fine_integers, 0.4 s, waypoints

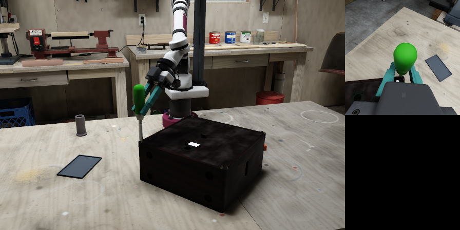R 449 -258 248, 35 -61 -71, -87 -50 0, 29. Camera 1333 -389 553, -91 24 -34, 26 97 0
44888,-25821,24772,22476,-13020,9268,2918

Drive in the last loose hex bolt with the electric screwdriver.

44887,-25824,24381,22511,-13038,9209,0
